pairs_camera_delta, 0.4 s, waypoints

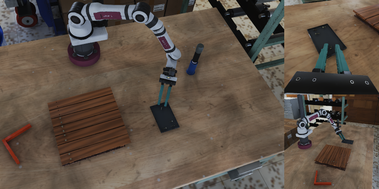R 99 43 1373, -23 97 1, -97 -23 4, 21. Camera 1210, 8 -52 -85

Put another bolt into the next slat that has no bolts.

position x=+0 y=+11 z=+5 grip=-9
